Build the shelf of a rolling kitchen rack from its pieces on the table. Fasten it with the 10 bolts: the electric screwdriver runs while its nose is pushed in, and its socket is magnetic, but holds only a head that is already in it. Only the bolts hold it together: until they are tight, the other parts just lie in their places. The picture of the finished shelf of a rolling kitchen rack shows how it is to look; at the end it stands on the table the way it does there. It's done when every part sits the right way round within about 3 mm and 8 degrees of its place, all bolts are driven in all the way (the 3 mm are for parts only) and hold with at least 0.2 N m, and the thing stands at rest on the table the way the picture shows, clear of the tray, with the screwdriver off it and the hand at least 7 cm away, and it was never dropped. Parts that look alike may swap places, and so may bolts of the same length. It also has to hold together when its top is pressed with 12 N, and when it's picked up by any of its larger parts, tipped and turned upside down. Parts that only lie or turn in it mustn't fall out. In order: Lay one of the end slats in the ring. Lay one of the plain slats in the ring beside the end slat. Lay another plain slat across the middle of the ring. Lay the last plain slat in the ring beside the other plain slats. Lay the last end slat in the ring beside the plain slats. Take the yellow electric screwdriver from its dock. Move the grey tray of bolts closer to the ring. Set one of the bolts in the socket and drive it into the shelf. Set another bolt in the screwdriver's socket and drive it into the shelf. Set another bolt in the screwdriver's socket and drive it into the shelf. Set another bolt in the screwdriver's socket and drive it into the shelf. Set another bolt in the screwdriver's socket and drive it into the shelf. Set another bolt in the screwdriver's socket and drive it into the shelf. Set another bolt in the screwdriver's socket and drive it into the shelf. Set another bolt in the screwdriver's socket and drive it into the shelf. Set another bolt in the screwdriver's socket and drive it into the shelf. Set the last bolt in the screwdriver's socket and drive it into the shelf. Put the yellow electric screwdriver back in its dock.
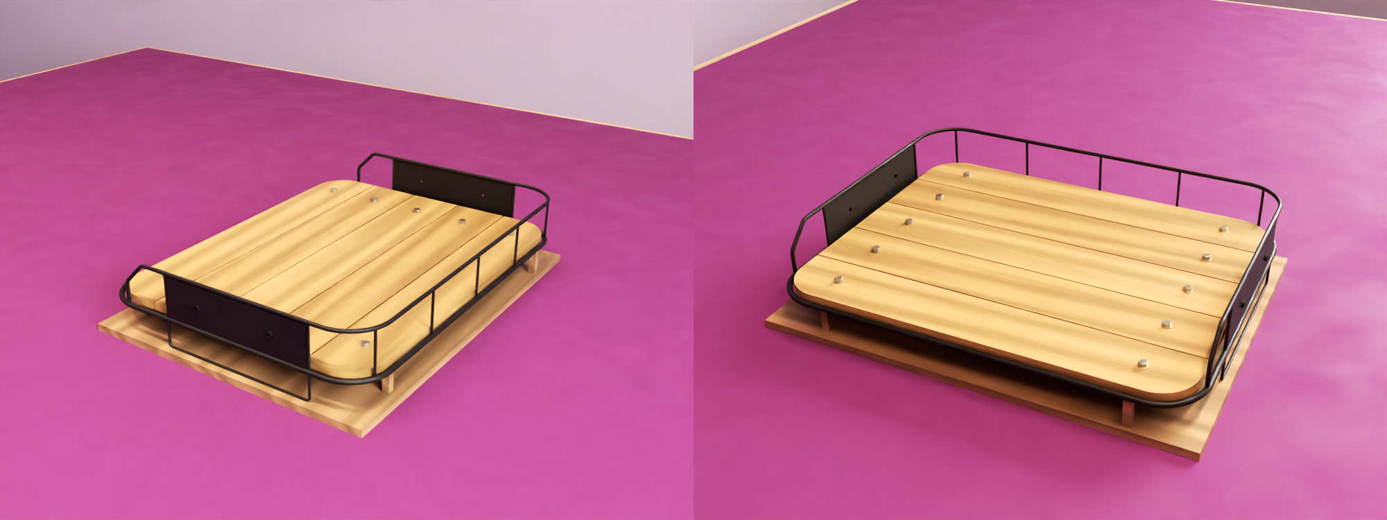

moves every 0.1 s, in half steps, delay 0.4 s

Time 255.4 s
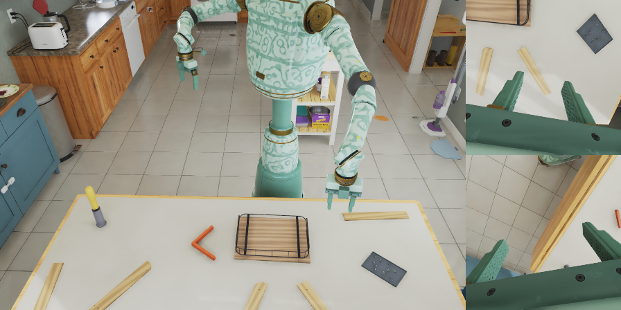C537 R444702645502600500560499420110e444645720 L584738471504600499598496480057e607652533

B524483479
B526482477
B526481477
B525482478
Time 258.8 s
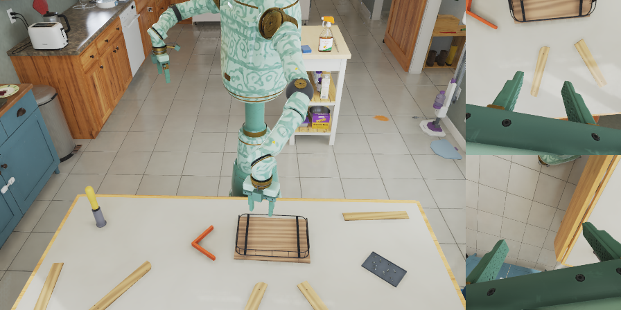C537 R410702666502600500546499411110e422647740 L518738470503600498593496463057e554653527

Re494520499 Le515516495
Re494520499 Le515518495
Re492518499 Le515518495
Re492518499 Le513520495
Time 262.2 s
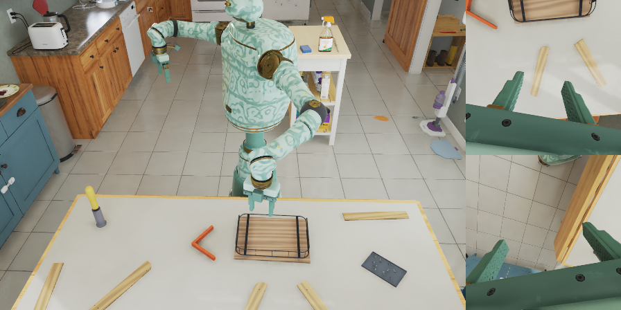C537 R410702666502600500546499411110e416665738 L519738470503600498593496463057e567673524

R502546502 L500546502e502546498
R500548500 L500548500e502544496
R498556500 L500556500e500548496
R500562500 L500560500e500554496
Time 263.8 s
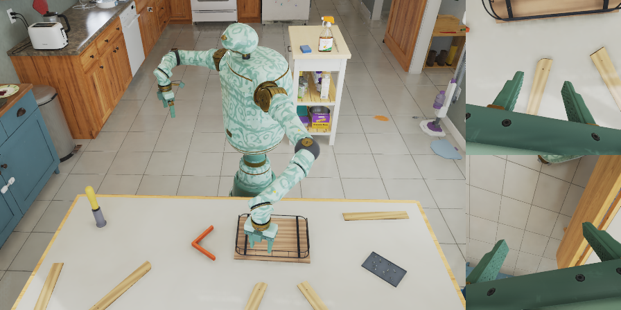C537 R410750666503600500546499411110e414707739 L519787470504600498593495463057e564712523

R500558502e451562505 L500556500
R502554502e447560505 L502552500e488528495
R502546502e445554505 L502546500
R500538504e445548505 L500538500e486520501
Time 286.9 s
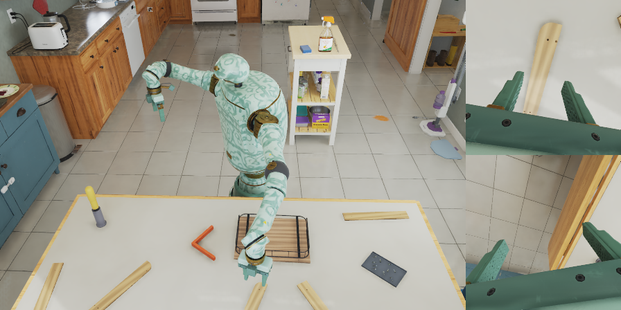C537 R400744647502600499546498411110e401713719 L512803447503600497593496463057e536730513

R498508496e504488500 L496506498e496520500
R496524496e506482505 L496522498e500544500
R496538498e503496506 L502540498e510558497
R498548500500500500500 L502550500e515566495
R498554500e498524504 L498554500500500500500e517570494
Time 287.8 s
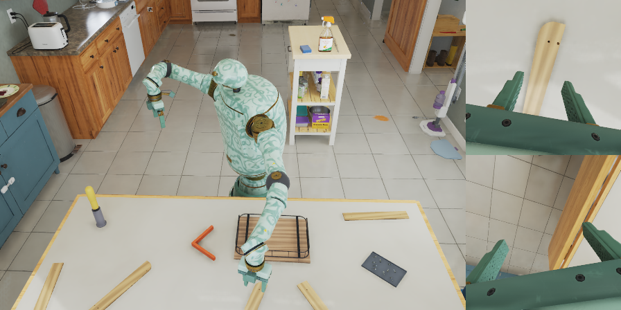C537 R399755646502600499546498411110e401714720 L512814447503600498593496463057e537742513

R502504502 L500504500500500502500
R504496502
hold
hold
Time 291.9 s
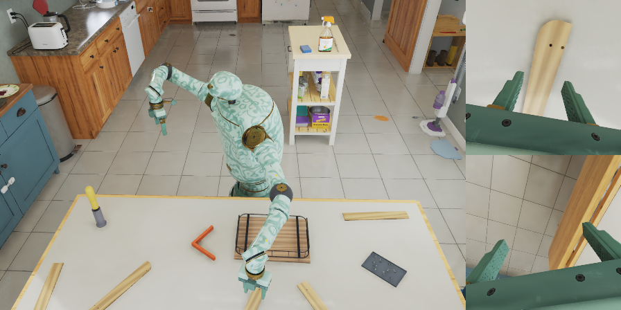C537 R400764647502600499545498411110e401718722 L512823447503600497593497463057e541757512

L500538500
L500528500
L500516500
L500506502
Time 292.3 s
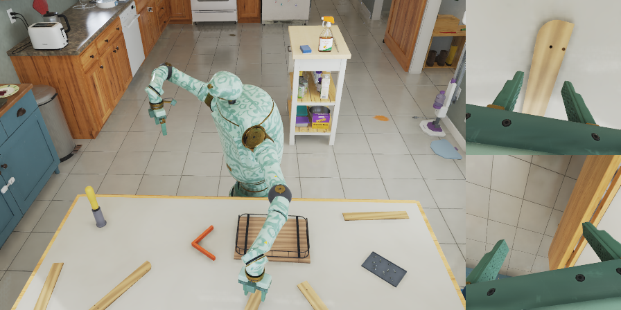C537 R400764647502600499545498411110e401718722 L512828447503600498593496463057e540758512

hold
hold
L500498500500500500495
hold
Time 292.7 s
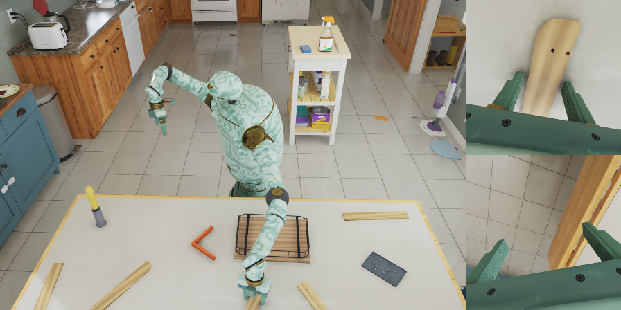C537 R400764647502600499545498411110e401718722 L512833447503600498593496463057e538761512

hold
hold
hold
L500500500500500500495
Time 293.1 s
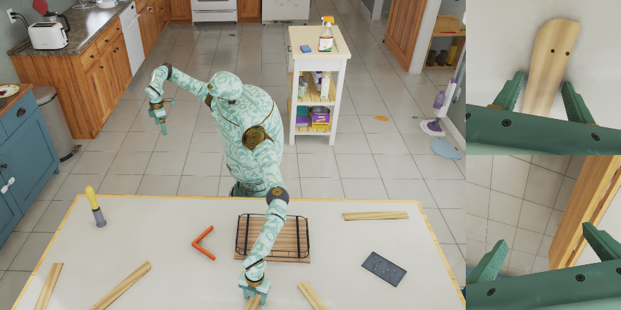C537 R400764647502600499545498411110e401718722 L512833447504600497593496463057e538761512

hold
L502498502500500500495
L502498502
L500498500500500500495
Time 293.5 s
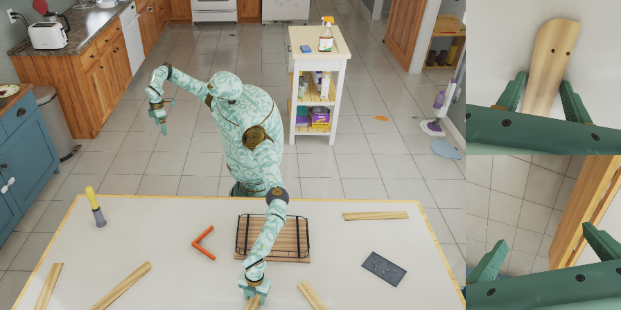C537 R400764647502600499545498411110e401718722 L512833447504600497593496463048e538761512

hold
hold
hold
hold
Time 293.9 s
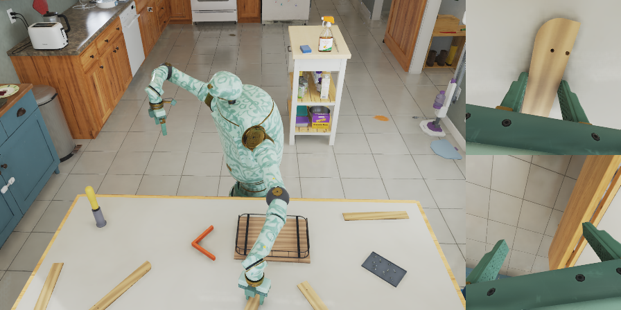C537 R400764647502600499545498411110e401718722 L512833447504600498593496463044e538761512

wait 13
L502496500
L500488500
L498474500
L498448500
L496428504
L488416517
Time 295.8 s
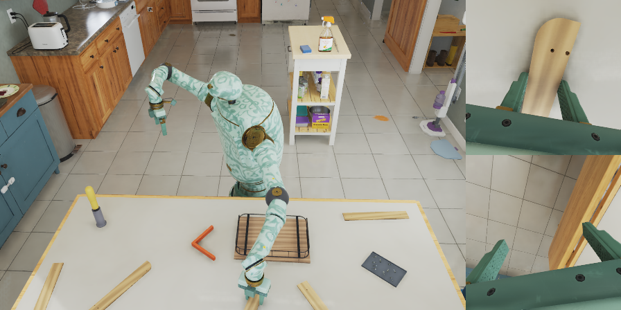C537 R400764647502600499545498411110e401718722 L512833447504600498593496463044e538761512

L479418532
L467436551
L453460566
L446478573
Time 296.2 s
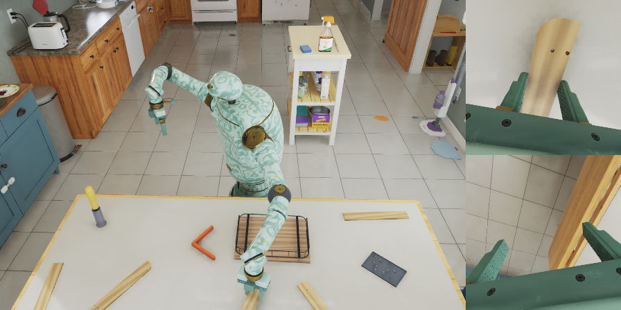C537 R400764647502600499545498411110e401718722 L511823447504600497593496463044e540757512

L444488577
L442488581
L442484581
L442482583
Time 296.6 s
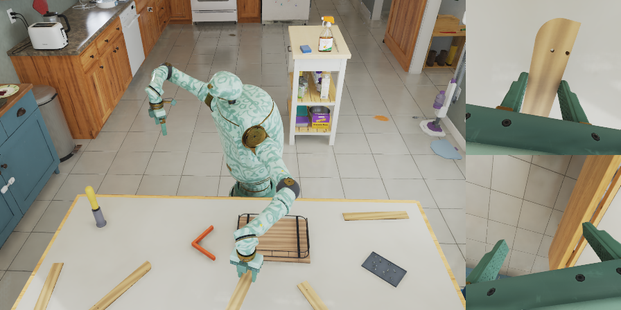C537 R400764647502600499545498411110e401718722 L505809455504600497593495463044e548751514

L439486584
L442490583
L444490581
L444488581
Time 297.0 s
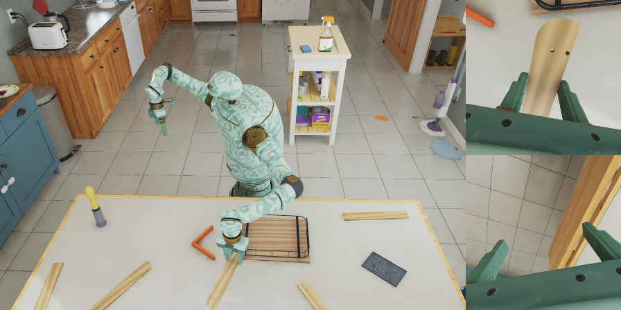C537 R400764647502600499545498411110e401718722 L491805474504600497593495463044e551749515

L443488583
L442486583
L442486579
L444486577
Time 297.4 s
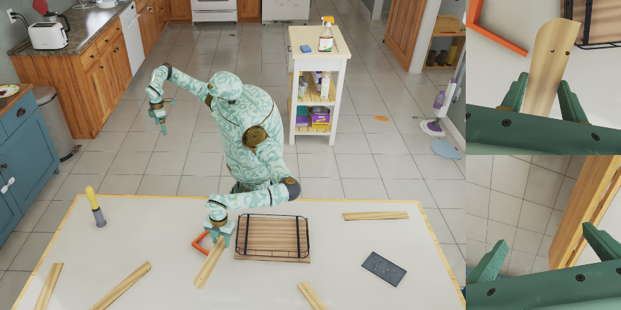C537 R400764647502600499545498411110e401718722 L478803492504600497593495463044e548751514

L446484579
L448482579
L450480579
L448480579
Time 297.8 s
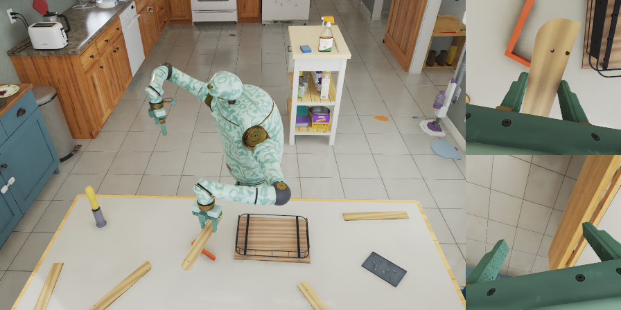C537 R400764647502600499545498411110e401718722 L467800507504600497593495463044e537755511

L446482579
L444486579
L444488577
L451488571e428478517
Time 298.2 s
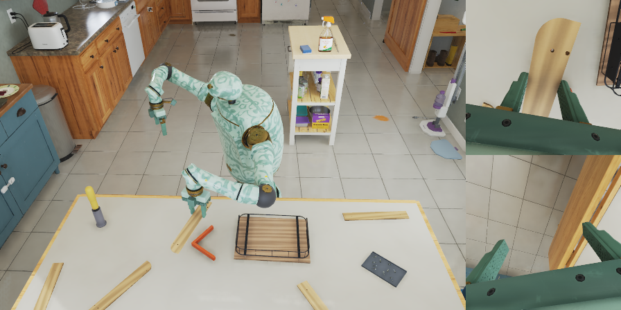C537 R400764647502600499545498411110e401718722 L455797525504600497593495463044e523756510

L460488562
L472490543
L483494526
L493498511
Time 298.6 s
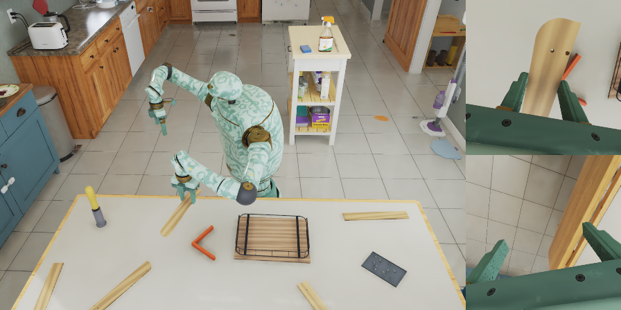C537 R400764647502600499545498411110e401718722 L443793542504600497593495463044e504753513

L498498502
hold
hold
hold
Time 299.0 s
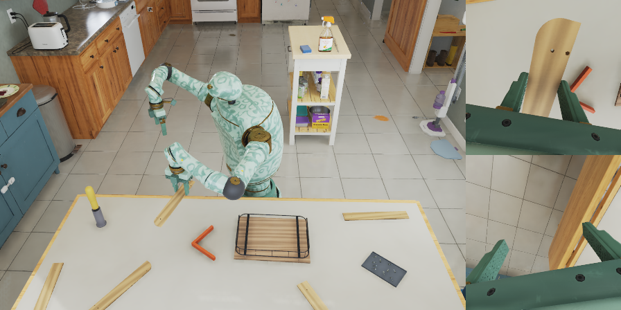C537 R400764647502600499545498411110e401718722 L434791555504600498593495463044e494750516

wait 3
B499501505
B498502516
B496504529
B494506542
B493507552
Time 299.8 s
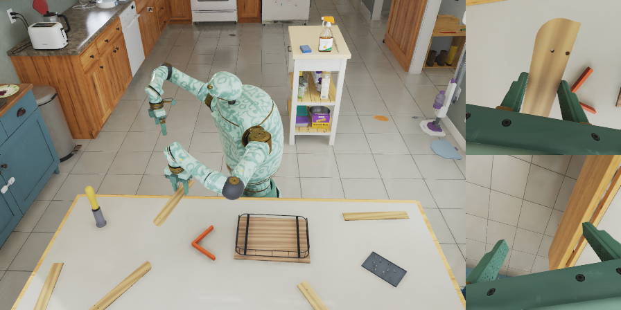C537 R400764647502600499545498411110e401718722 L434791555504600498593496463044e494750516

B492508561
B490509568
B489510572
B490510573
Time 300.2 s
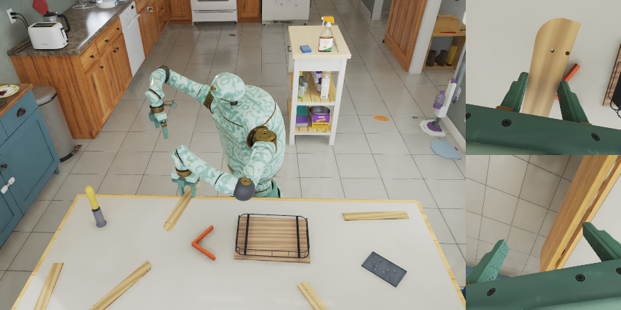C537 R403764636502600499553498415110e398718711 L445791547504600498596495471044e508750514

B490510571
B490509568
B491508563
B492507554
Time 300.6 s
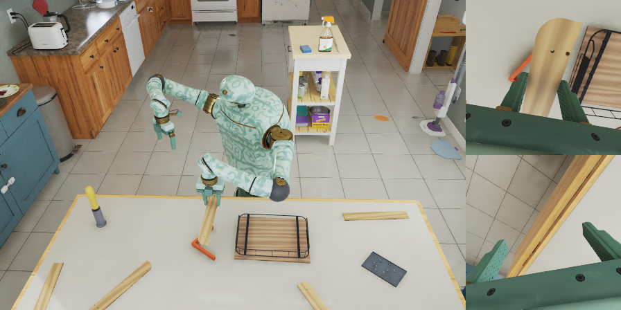C537 R415764611502600499569498428110e395718683 L474791532504600499599496491044e543750513

B494506543
B496505531
B498503518
B499501508
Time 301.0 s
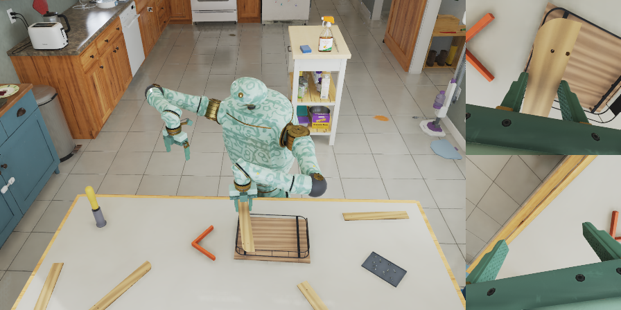C537 R432764588502600500583498444110e398718655 L506791524504600500599496512044e578750519

B499502510
B499504522
B499506535
B499509546
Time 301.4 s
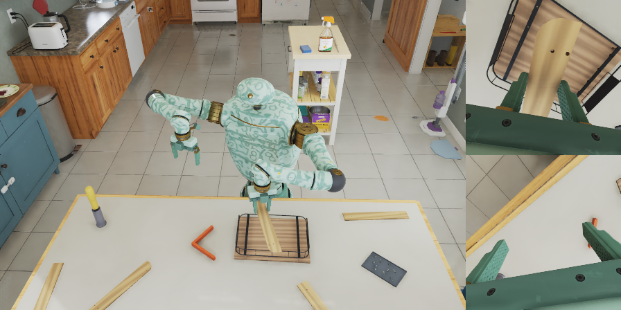C537 R442764579502600500588498452110e401718642 L522791522504600500598496522044e594750524

B498511555
B497512564
B497513570
B497514573
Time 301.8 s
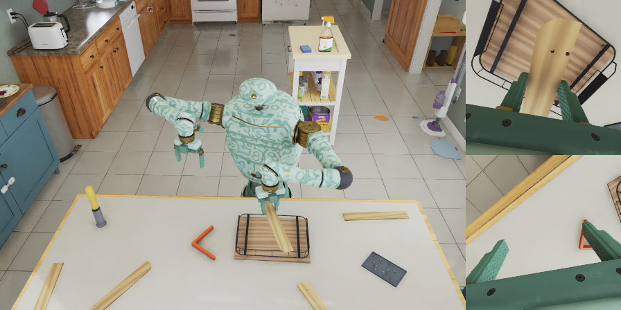C537 R449764572503600500591498458110e404718632 L532791521505600501596496528044e604750528

B497514573
B497513572
B498512567
B498511560
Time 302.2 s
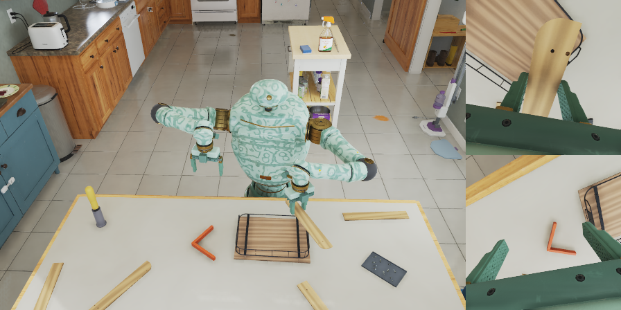C537 R471764556502600501597498477110e416718606 L563791521504600501589496546044e632750542

B498510551
B498508540
B499505528
B500503515
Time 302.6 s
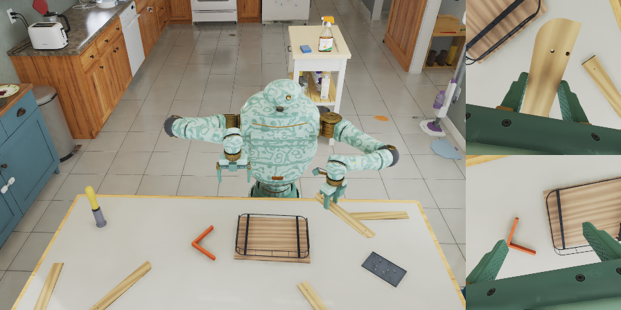C537 R500764542502600501600498498110e435718579 L597791529504600502576496564044e660750564

B500502508
B501502512
B502504524
B503507538
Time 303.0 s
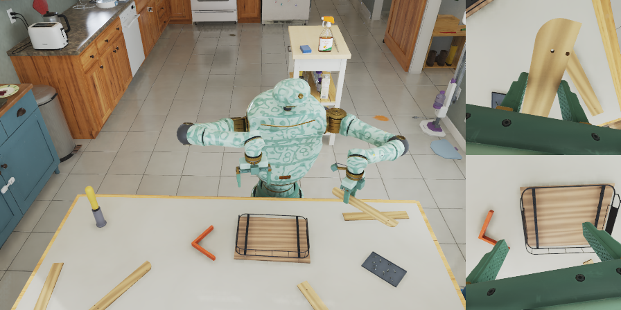C537 R518764537502600502599498511110e449718565 L616791537503600503568496574044e674750579

B504509549
B505510558
B505512565
B505513571
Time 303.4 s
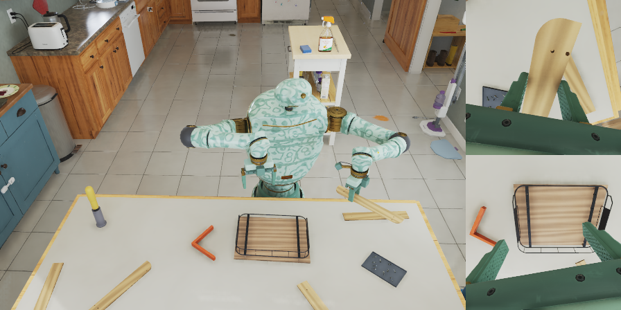C537 R523764536502600502599498515110e454718560 L621791539504600503565495576044e678750585

B505513573
B505513573
B505513570
B505512565
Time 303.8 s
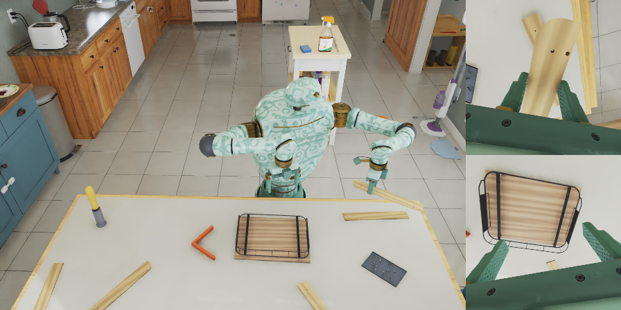C537 R551764531502600502594498533110e477718543 L647791552503600504550496587044e693750607

B505510557
B504508548
B503507536
B502505523
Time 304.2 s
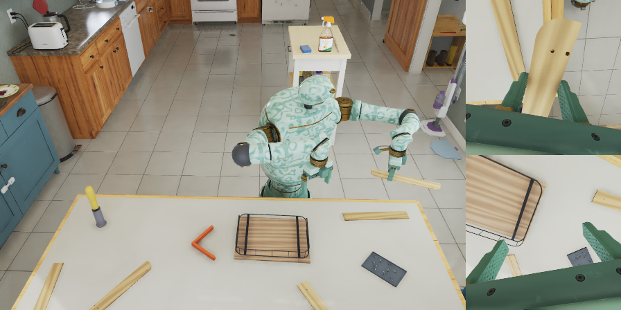C537 R584764532501600502585498553110e510718527 L673791574502600504529496596044e706750638

B500502510
hold
hold
hold
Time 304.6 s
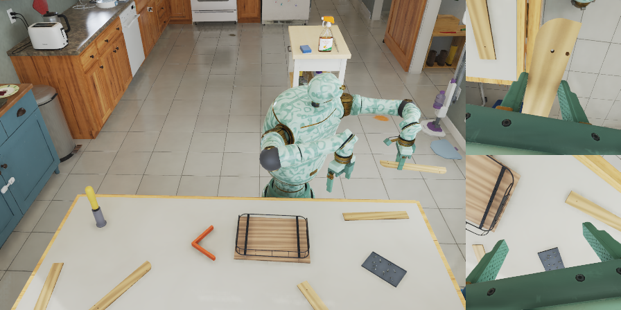C537 R606764537500600502576498565110e533718521 L688791591501600504514496599044e711750659

hold
hold
hold
hold
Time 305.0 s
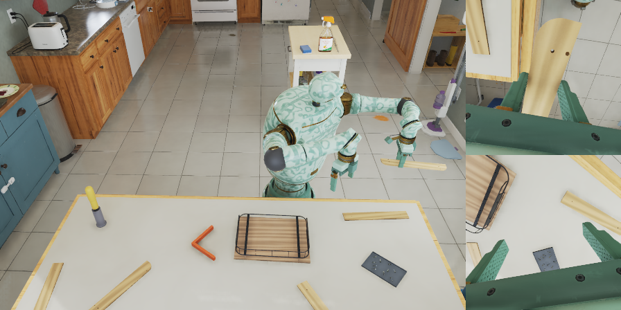C537 R608764538501600502575498566110e536718520 L689791594501600504513496599044e711750662

hold
hold
hold
hold
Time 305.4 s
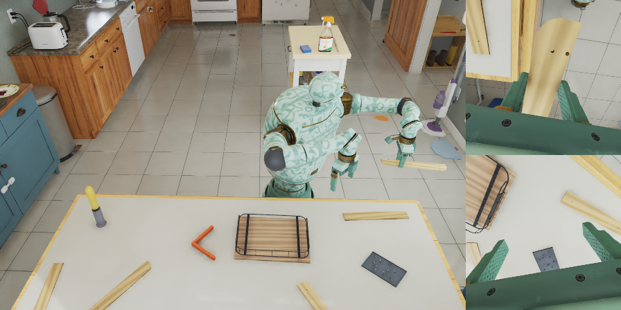C537 R608764538501600502575498566110e536718521 L689791594501600504513496599044e711750662

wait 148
B499498498
B494492490
B486484478
B479476467
B474470459
B471467454
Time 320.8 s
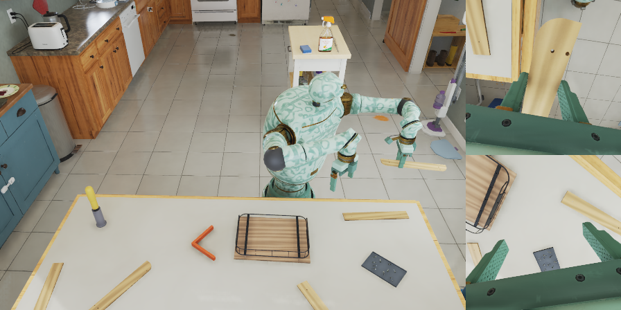C537 R607764537500600502575498566110e535718520 L688791593501600504513496599044e711750662

B470466453
B471467455
B475471460
B480477469
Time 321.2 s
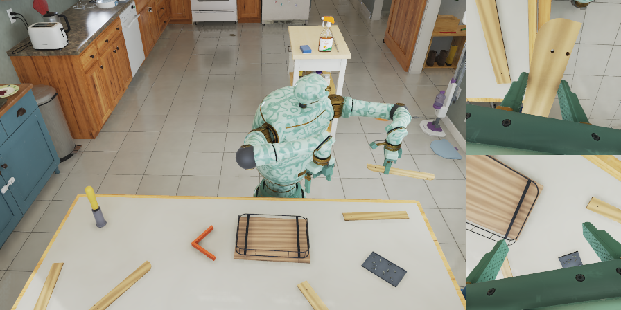C537 R579764534501600502582498557110e509718525 L665791580502600504524496597044e698750648

B488485481
B495494492
hold
hold
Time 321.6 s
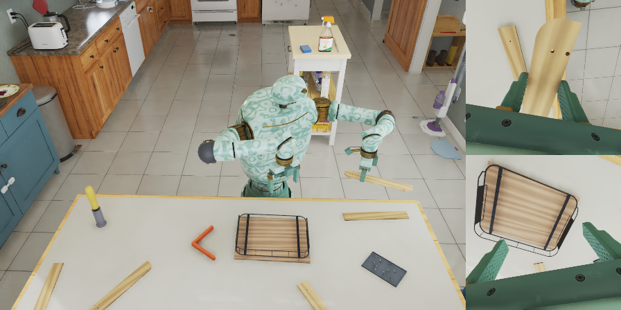C537 R545764534502600502589498546110e473718534 L637791569503600504537495593044e677750631

hold
hold
hold
hold
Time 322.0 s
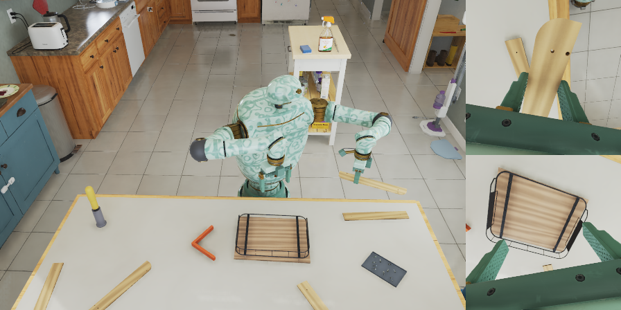C537 R540764535501600502590498544110e464718538 L632791568502600504539496592044e671750627

hold
hold
hold
hold
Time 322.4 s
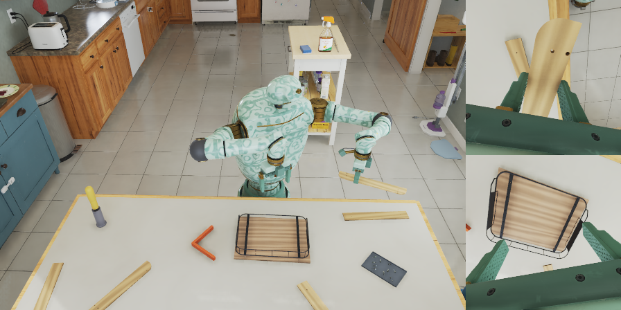C537 R539764535501600502590498544110e464718538 L632791568502600504539496592044e671750627

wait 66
R504498502502504496500 L494494497500492502500
R510496501505512490492 L486486495498482504500e498474496
R520492502512524479500 L473472487497466508500
R532486503521538468493 L462458482495450514500e492442495
R540480506530546463500 L452450477494444523500e492432503
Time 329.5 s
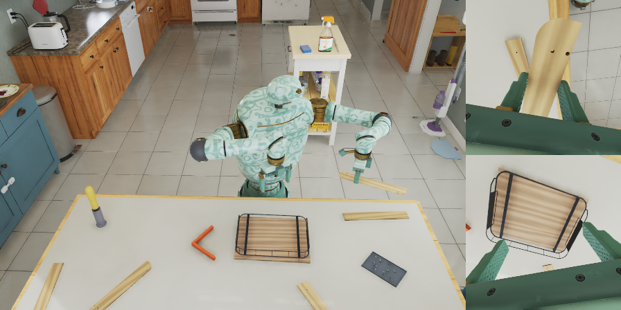C537 R540764535502600502590498544110e465718538 L632791568502600504538496592044e672750627

R545474509536550459493 L446446475493444531500e493438509
R548472507544550460500 L447446471492450541500
R548472503548548461493 L447448467489456549500e508496517
R550472501554546463500 L449450469488466557500
